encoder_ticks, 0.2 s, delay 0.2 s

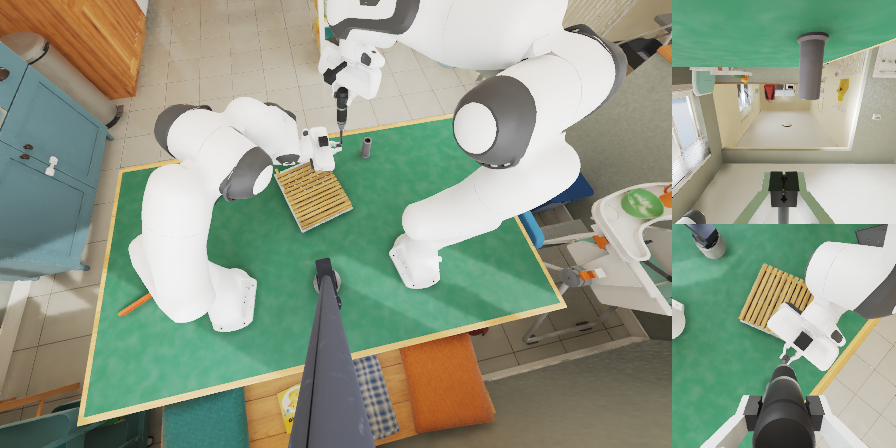R joints -5 -6 20 119 24 78 -122, 510 -161 371, -26 32 -91, 77 63 0, 36. L joints 58 40 -23 115 129 78 31, 510 -150 142, 0 -100 -8, 100 0 -1, 2. Camera -105 -12 887, 35 -7 -93, -21 -98 0
1993,1978,2273,3405,2323,2941,659,36,2707,2502,1791,3353,3519,2938,2396,2

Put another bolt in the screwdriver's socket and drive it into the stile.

1994,1983,2273,3410,2323,2931,657,0,2707,2502,1791,3353,3519,2938,2396,4
